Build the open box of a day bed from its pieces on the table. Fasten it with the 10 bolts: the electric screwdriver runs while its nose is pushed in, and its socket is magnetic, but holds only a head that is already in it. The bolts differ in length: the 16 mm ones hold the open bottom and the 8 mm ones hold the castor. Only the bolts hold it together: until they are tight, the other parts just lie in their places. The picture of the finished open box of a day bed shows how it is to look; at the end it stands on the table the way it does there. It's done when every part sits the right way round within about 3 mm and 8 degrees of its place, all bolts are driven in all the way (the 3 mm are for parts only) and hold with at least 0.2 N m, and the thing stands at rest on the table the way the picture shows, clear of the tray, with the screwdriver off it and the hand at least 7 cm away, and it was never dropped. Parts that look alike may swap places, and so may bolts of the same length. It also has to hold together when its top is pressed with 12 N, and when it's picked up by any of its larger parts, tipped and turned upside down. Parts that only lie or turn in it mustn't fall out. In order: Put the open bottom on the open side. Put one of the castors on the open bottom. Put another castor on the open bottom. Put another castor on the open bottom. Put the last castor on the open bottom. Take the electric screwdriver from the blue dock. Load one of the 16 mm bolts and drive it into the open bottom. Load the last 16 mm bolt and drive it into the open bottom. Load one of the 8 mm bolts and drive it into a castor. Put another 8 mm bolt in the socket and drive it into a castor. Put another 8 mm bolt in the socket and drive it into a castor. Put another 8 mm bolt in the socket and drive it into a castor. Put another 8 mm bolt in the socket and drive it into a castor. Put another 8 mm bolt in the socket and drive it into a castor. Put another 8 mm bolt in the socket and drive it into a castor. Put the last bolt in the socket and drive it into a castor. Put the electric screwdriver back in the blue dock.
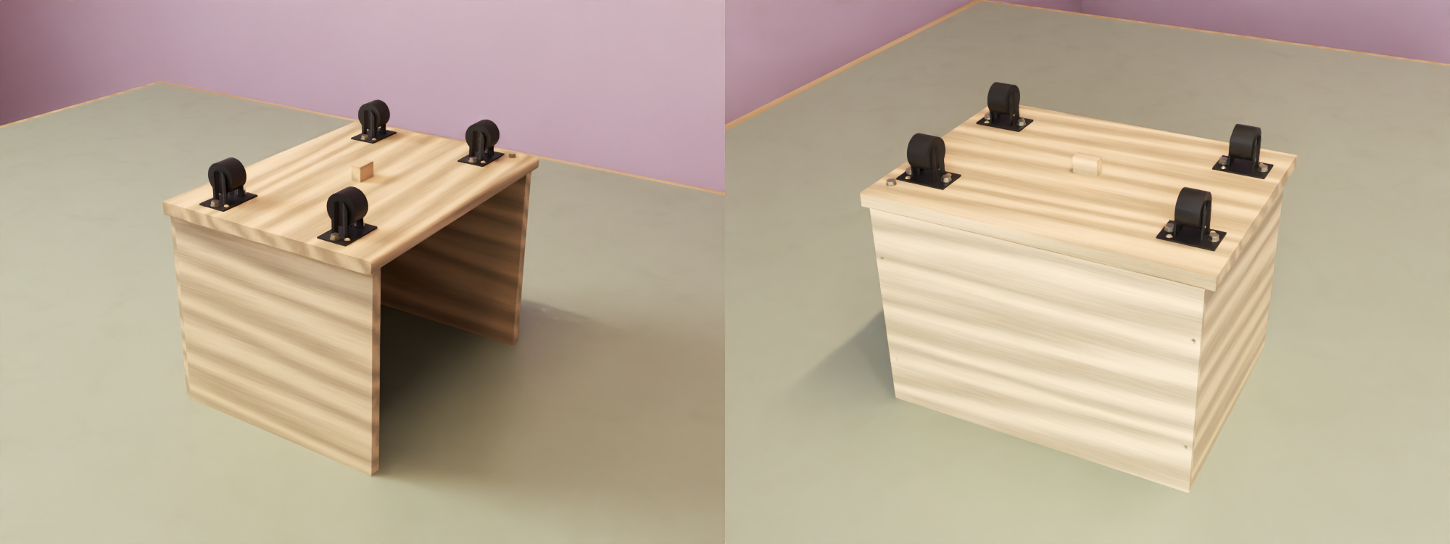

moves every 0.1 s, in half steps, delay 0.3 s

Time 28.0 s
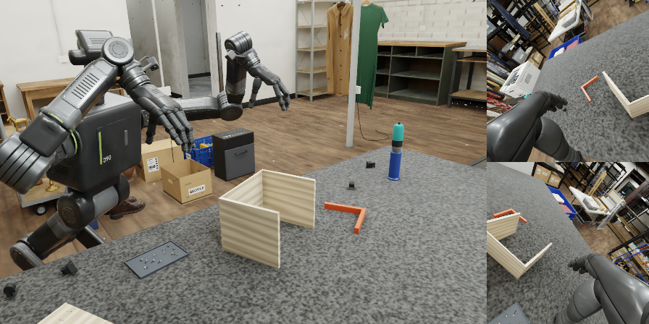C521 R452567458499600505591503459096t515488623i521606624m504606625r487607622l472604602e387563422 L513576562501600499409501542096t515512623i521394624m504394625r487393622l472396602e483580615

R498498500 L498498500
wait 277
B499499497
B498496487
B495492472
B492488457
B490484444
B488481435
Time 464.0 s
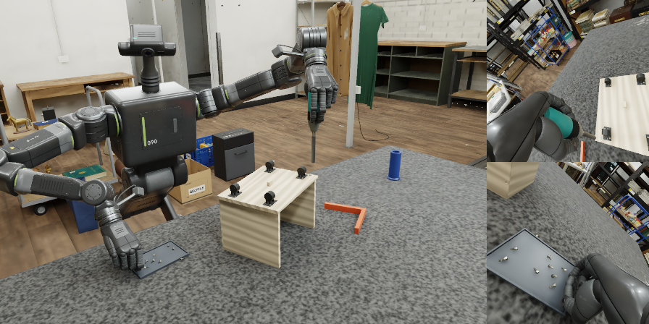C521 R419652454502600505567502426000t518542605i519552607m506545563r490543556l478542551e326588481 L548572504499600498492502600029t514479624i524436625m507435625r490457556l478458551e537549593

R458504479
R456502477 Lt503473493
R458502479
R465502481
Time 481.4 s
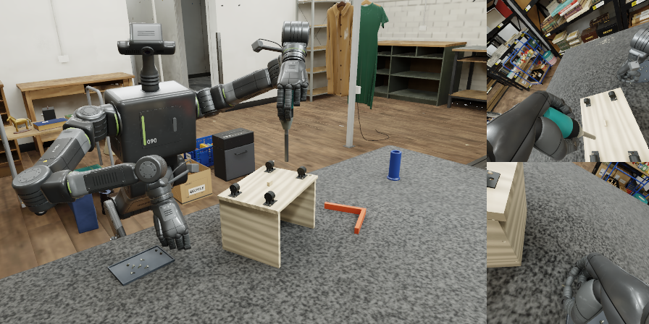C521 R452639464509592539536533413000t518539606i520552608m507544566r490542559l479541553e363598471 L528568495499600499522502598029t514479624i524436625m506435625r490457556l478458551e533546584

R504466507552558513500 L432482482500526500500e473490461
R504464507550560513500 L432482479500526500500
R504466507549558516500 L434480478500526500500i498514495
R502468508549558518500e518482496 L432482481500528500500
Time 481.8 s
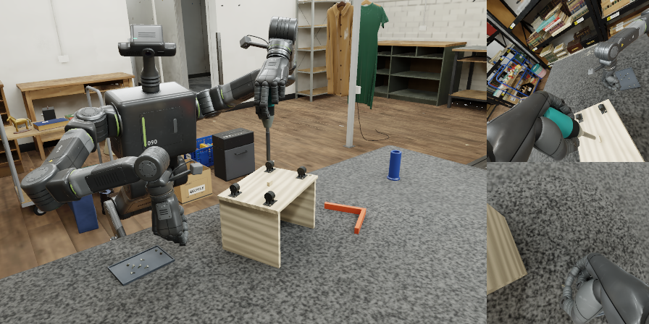C521 R454631466524574563501565424000t518539606i520552608m507544566r490542559l479541553e369597470 L516564490499600498540502592029t514479624i523436626m506435625r490457556l478458551e529545577

R504468509550556520500e511466493 L431482483500528500500
R502466510550556520500 L431484483500528500500
R505464511550556521500 L431482483500526500500
R507464513550554523500 L430480481498526500500
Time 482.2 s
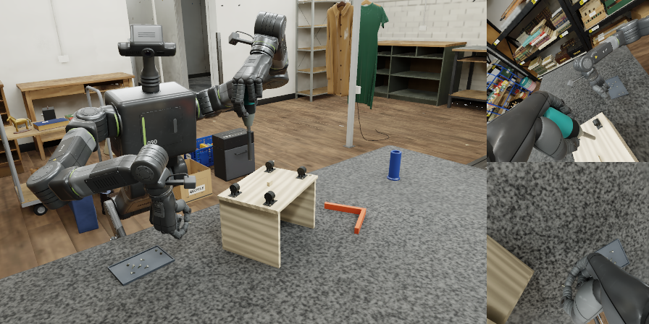C521 R456624468544555571468584455000t518539606i520552608m507544566r490542559l479541553e374596470 L504562485499600499555502583029t514479624i523436626m506435625r490457556l478458551e523543569

R507464513551552525500e510484498 L428480481498526500500e445486455
R507462513551550525500 L431482483500526500500
R507460513551550527500 L432484482500526500500
R508462517553548527500 L432486482500528500500
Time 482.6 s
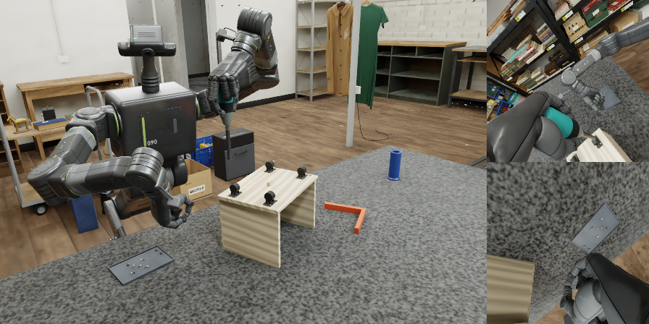C521 R459616469563540567447585500000t518539606i520552608m507544566r490542559l479541553e375592469 L491559479498600499569502572029t514479624i523436626m506435625r490457556l478458551e514542561

R508466517555544526500e498506500 L439490483500524500500e430490461
R507466515558542528500 L445494484500522500500t502472491
R507468515558540530500 L456500487498518498500
R510472516560538529500 L466508493498514500500e461500482
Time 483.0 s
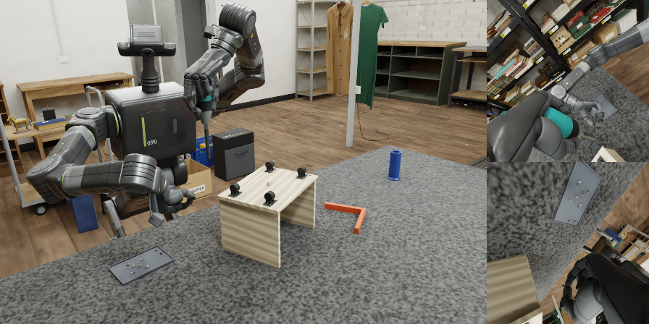C521 R462609471577531556441567545000t518539606i520552608m507544566r490542559l479541553e375591469 L478557474498600499581502558029t514479624i523436626m506435625r490457556l478458551e503540553

R512470516562536529500t500502499 L481516498500508500500t502472492
R512468516561532525500 L492522502500504500500
R509462512548522520500 L497520505
R504470509530514514500 L499520506
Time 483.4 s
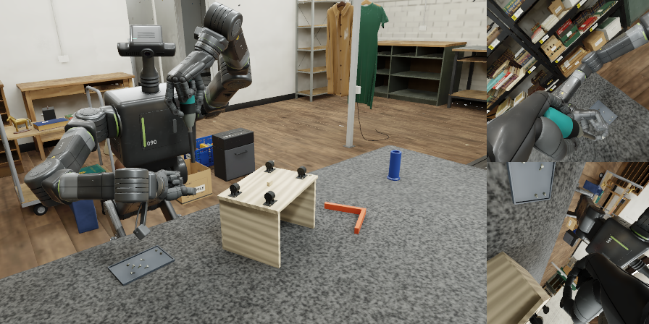C521 R464603472585527545448530580000t518539606i520552608m507544566r490542559l479541553e374593469 L470558470498600499587502549029t514479624i523436626m506435625r490457556l478458551e492539547

R503476505513506505500 L499514506
R501488504 L499512504
Ri500497498 L499506504
hold
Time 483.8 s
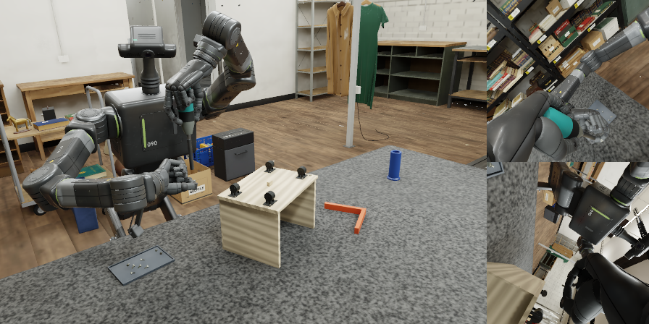C521 R466597472588526540458500591000t518539606i520552608m507544566r490542559l479541553e371596469 L469562470498600499588502548029t514479624i523436626m506435625r490457556l478458551e495541548

R499498504500500500500
hold
R501498504
hold
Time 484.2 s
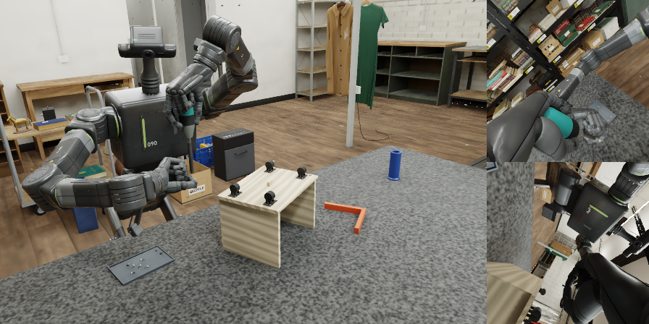C521 R466597472588525540459499591000t518539606i519552608m507544566r490542559l479541553e371597469 L469564470498600499588502548029t514479624i523436626m506435625r490457556l478458551e497542548

Lt501472492
hold
hold
Lt502472492
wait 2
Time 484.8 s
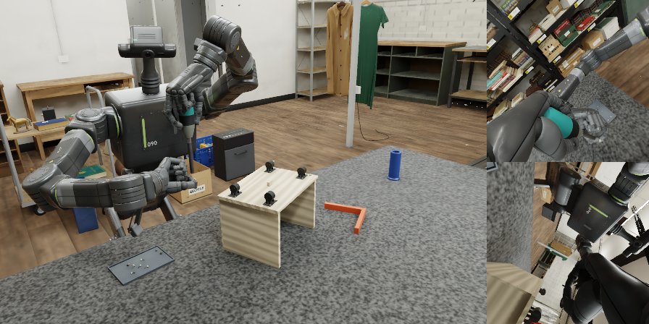C521 R466597473588525540459499591000t518539606i519552608m507544566r490542559l479541553e371597469 L469564470498600499588502548029t513479624i523436626m506435625r490457556l478458551e497542548

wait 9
R498498502500500498500
R498498502502500491500
R498500502507500484500
R501500504508500480500t499502499
R500500502508500480500e502516508
R500498502505500487500
R499498504503500493500
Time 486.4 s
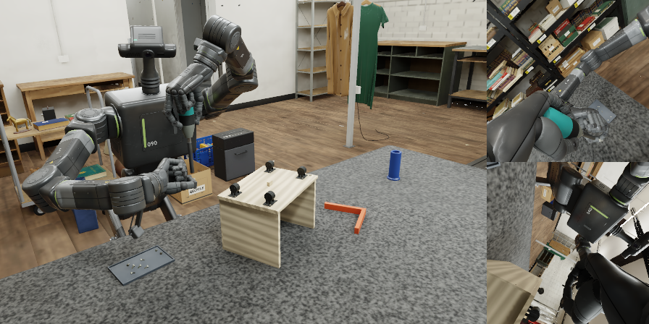C521 R466597472589520541459499591000t518539606i519552608m507544566r490542559l479541553e370598470 L469564470498600499588502548029t513479624i523436626m506435625r490457556l478458551e497542548

hold
R501498504
R500496502
hold
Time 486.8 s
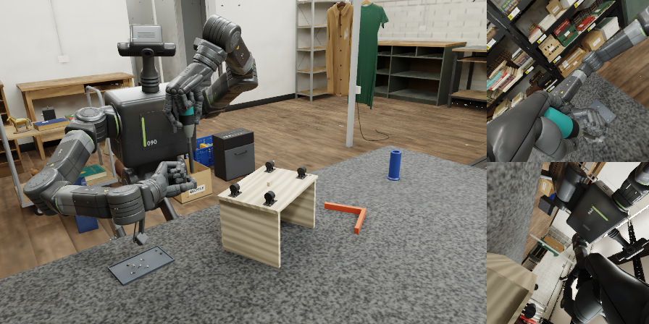C521 R466596472591510541459500591000t517539606i519552608m507544566r490542559l479541553e370600471 L469564470498600499588502548029t513479624i523436626m506435625r490457556l478458551e497542548

hold
Lt503472492
hold
hold
hold
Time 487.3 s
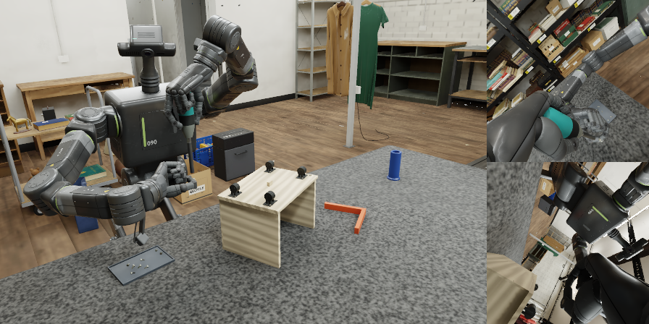C521 R466596472591510541459500591000t517539606i519552608m507544566r490542559l479541553e370601471 L469564470498600499588502548029t513479624i523436626m506435625r490457556l478458551e497542548

hold
hold
hold
hold
Lt502472492
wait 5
L499500506
L499508506
L499512506
L499512506
L497506507
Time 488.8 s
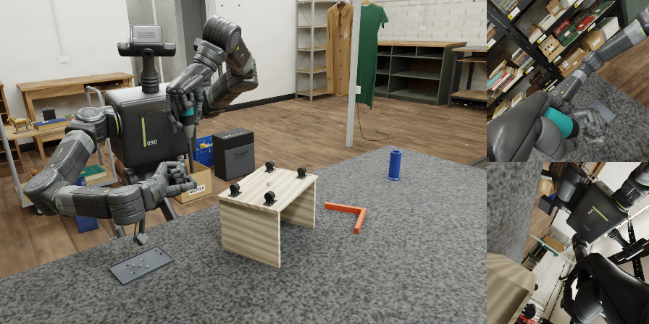C521 R466596472591510541459500591000t517539606i519552608m507544566r490542559l479541553e370601471 L469564470498600499588502548029t513479624i523436626m506435625r490457556l478458551e497542548

L497502507
hold
hold
hold
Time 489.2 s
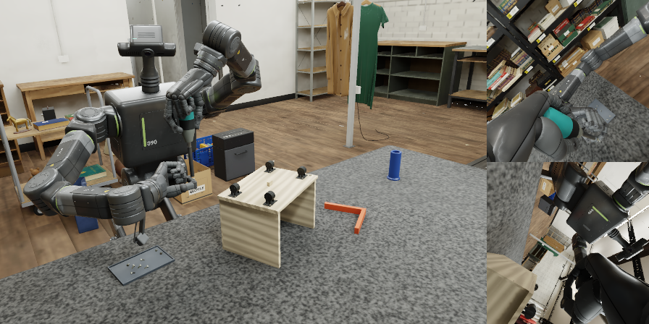C521 R466596472591510541459500591000t517539606i519552608m507544566r490542559l479541553e370601471 L469567470498600499588502548029t513479624i523436626m506435625r490457556l478458551e500543549

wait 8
Rt501505498i501494496 L501496506
Rt501510495i502490493 L502498510
Rt502514492i503486490m500500499r500501498l500500499 L505498513
Rm500501498l500501498 L505498515
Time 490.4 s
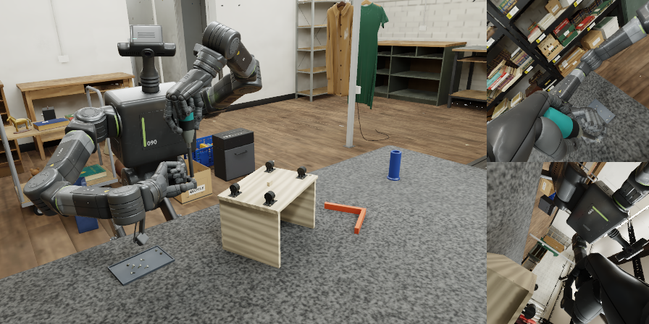C521 R466596472591510541459500591000t517539606i519552608m507544566r490542559l479541553e370601471 L468567471498600499588502548029t513479624i523436626m506435625r490457556l478458551e500543549

Rr499501498 L505498513
R500496502m500501498r499501498 L502502508m500512496
L501502504
L498502502e498498500
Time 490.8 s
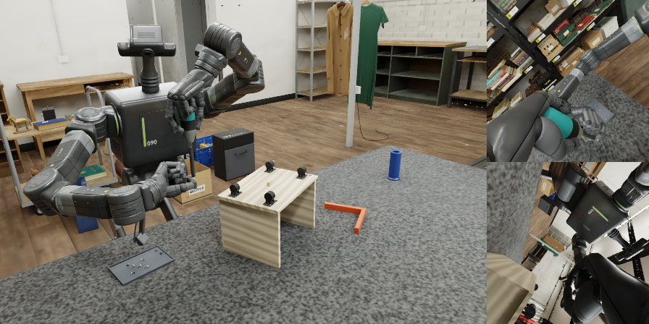C521 R466596472591510541459500591000t517540606i519552608m507545565r490542558l478541552e370601471 L469568472498600499588502548029t513479624i523436626m506435625r490457556l478458551e502544550

Rm500500499 L499502504
L499500504
L501502504
L500502500
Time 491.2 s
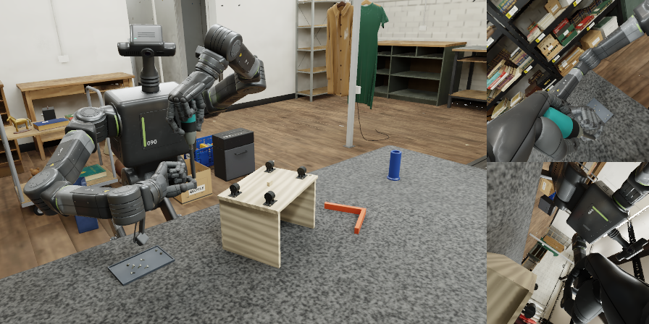C521 R466596472591510541459500591000t517540606i519552608m507545563r490543556l478542551e370600471 L469569472498600499588502548029t513479624i523436626m506435625r490457556l478458551e503544550

L500502500m500512495
L501496504
L501494506
hold
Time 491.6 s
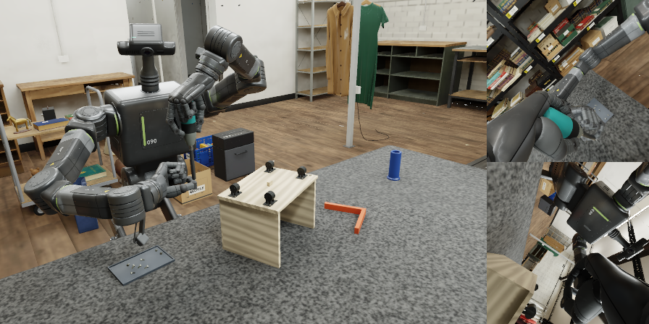C521 R466597472591510541459500591000t518540606i519552608m507545563r490543556l478542551e370600471 L469570472498600499588502548029t513480624i523436626m506435625r490457556l478458551e504544551

hold
hold
Lt503472492
hold
hold
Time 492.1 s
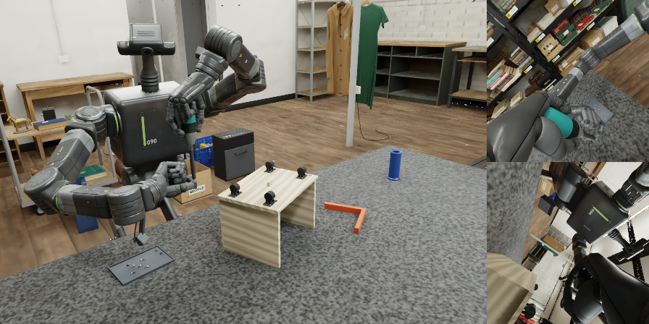C521 R466596472591510541459500591000t518540606i519552608m507545563r490543556l478542551e370600471 L469569472498600499588502548029t513480624i523436625m507435625r490457556l478458551e503544551

R501498504
L499498504500494500500
L499498504500480500500
L499498504500466500500
L501498504500460500500
L500498502500458500500
L500498502500458500500
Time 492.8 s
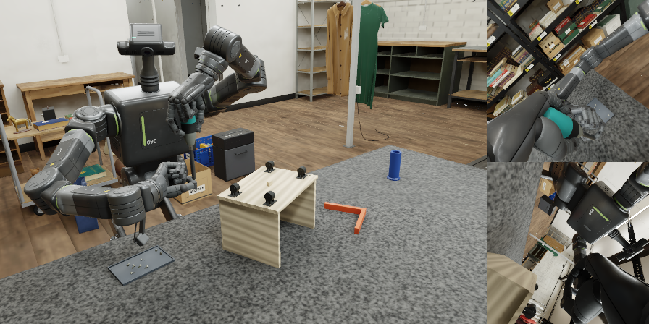C521 R466597472591510541459500591000t518540606i519552608m507545563r490543556l478542551e370600471 L469570472498600499585502552029t514480624i523436625m507435625r490457556l478458551e504544551

L500498502500458500500e507474523
L500494502500458500500
L500494502500458500500
R498496502 L500494502500458500500
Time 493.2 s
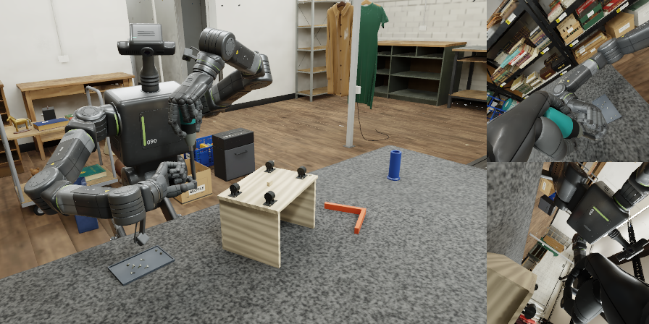C521 R466597472591510541459500591000t518540606i519552608m507545563r490543556l478542551e370600471 L469570474499600499568501573029t514480624i523436626m507435625r490457556l478458551e508541556

L500496502500458500500
L502496502500458500500
L502496502500458500500e483466514
L500496502500458500500
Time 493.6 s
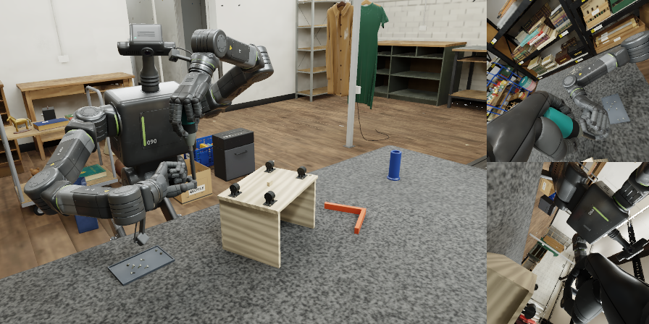C521 R466596472591510541458500591000t517540606i519551608m507545563r490543556l478542551e370600471 L468570475499600499545501589029t514480624i523436626m507435625r490457556l478458551e509535560

L500496502500458500500
L501496504500458500500m499512495
L503496503500462500500
L503492503
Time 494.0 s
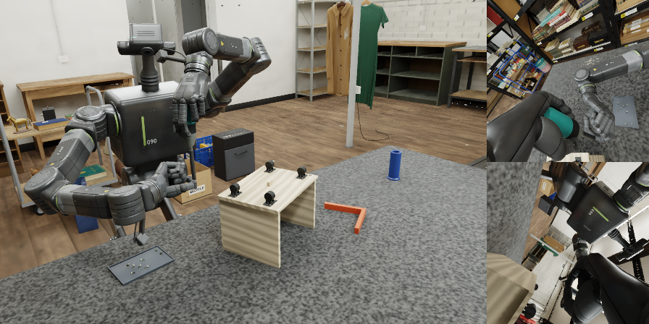C521 R466596472591510541458500591000t517540606i519551608m507545563r490543556l478542551e370600471 L467570476500600499519501598029t514480624i523436626m507435625r490457556l478458551e506529563

Rt502513492i503487490 L501492504500492500500
L501492504
Lt503472492
hold
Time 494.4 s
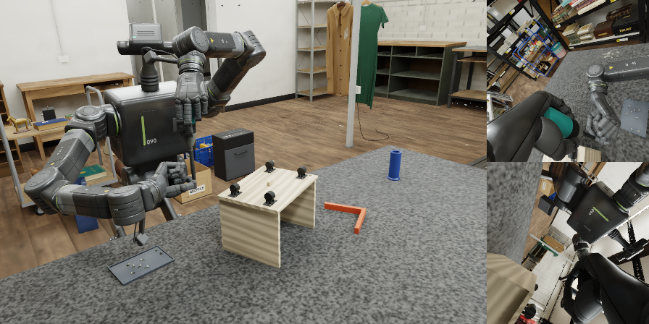C521 R465596472591510541458500591000t517540606i519551608m507545563r490543556l478542551e370600471 L466570477500600499496501600029t514479624i523436626m507435625r490457556l478458551e502525564

hold
hold
hold
hold
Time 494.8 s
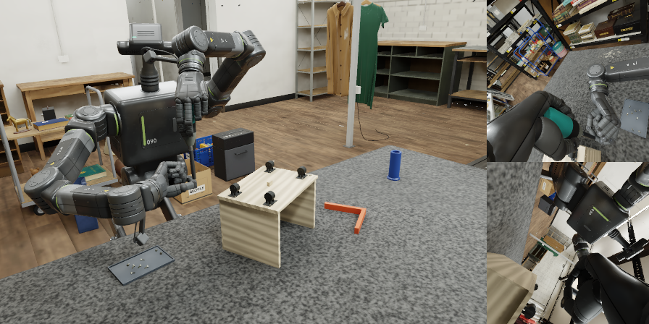C521 R466596472591510541459500591000t517540606i519551608m507545563r490543556l478542551e370600471 L466570477500600499495501600029t514479624i523436626m507435625r490457556l478458551e502525564

Ri503488491
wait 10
Li498513496
hold
hold
hold
hold
hold
hold
hold
Rt503513492
hold
hold
hold
hold
Lm499513494
hold
hold
hold
hold
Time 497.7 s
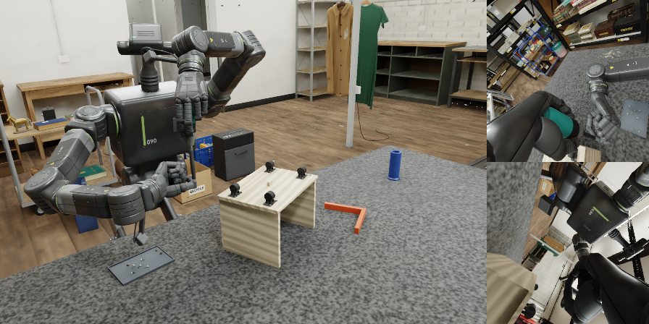C521 R466596472591510541459500591000t517540606i519551608m507545563r490543556l478542551e370600471 L466570477500600499495501600029t514479624i523436626m506435625r490457556l478458551e502525564

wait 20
Lt502472492
hold
hold
hold
hold
hold
hold
hold
hold
hold
Rt504513492
hold
hold
Rt503513492
hold
hold
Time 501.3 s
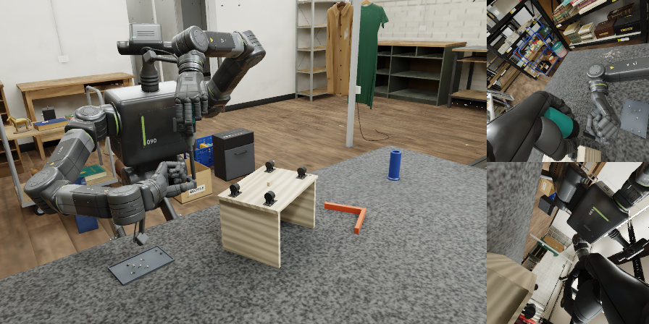C521 R466596472591510541459500591000t518540606i519551608m507545563r490543556l478542551e370600471 L466570477500600499495501600029t514479624i523436626m506435625r490457556l478458551e502525564

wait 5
Rt502511493i502490493
Rt501505497i501495497
Rt500499500i500501500
hold
Rt500498500i500502500
R501498504t500497500i500502500 Lt502472492
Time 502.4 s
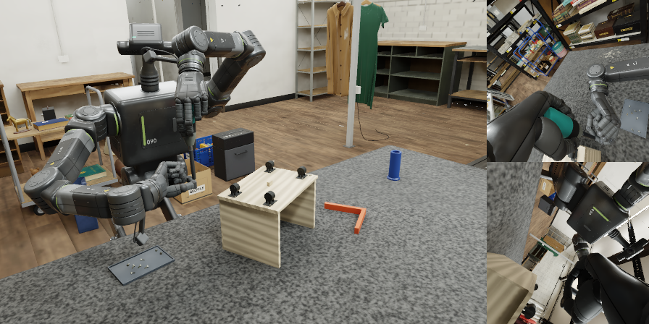C521 R466596472591510541459500591000t518540606i519551608m507545563r490543556l478542551e370600471 L466570477500600499495501600029t514479624i523436626m506435625r490457556l478458551e502525564

Rt500495500i499505500m500500501r500500501
Rt500497500i499506500m500499505r500500503l500498504
Rm500499506r500498506l500499503
Rm500500506r500499503l501497504
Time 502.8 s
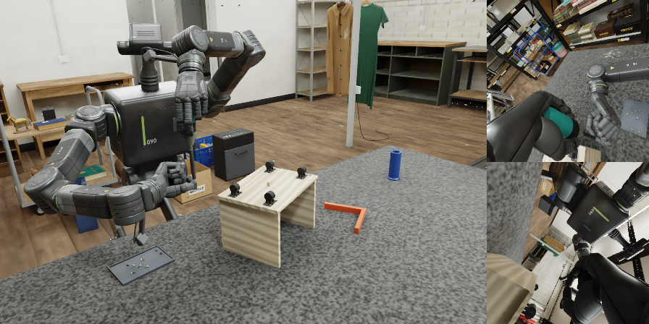C521 R466597472591510541459500591000t518537606i519554608m507545563r490543556l478542551e370600471 L466569477500600499495501600029t514480624i523436626m506435625r490457556l478458551e502525564

Rm499499506r500497504l501499504
Rm499499505r500498504l501499504
hold
R500500502m500500502 L501490504
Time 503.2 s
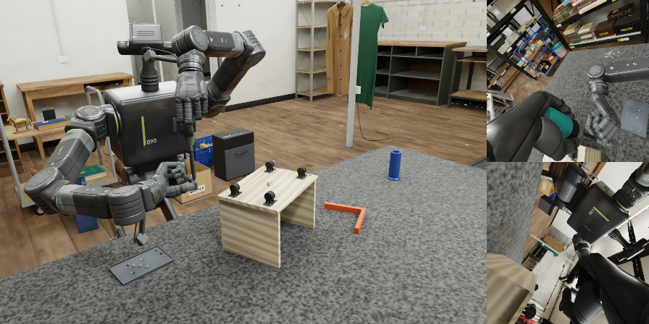C521 R466597472591510541459500591002t518535606i518559608m507544569r490542561l478539555e370600471 L466569477500600499495501600029t514480624i523436626m506435625r490457556l478458551e502525564

R498504502r500501501l500500501 L501484504
R496512501r500501501 L508468508
R489518498 L516458517e499488515
R480534492496502509500 L542464540500498500500t501472492
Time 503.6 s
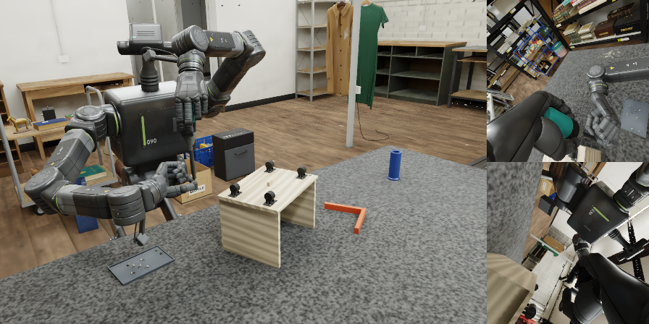C521 R466597472591510541459500591001t518535606i518559608m506543574r490540565l479539559e370600471 L466569477500600499495501600029t514480624i523436626m506435625r490457556l478458551e502525564

R468550487490502521500 L570484564
R461556482482502537500 L590500582500498502500e580504580
R457554481475504553500 L596506589498498502500t502472492
R452550480471504562500 L594506589
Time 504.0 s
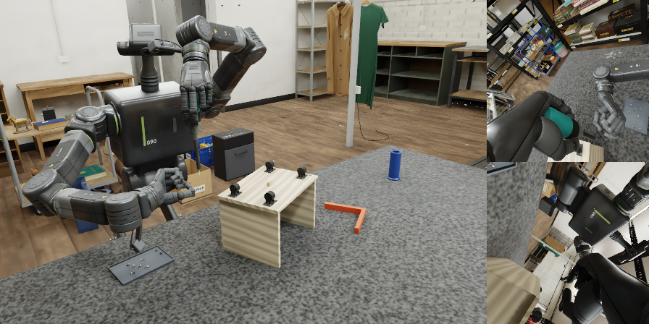C521 R463602471590513541459500591001t518535606i518559608m506543574r490540566l479539559e369601471 L471563481500600499495501600029t513479624i523436626m506435625r490457556l478458551e503523567

R450550479468506569500 L592506588500498500500e567524589
R454546478468504569500 L591502586
R457546475469504571500 L596500587502498500500e551530591
R460548476471504570500 L596502591502498502500
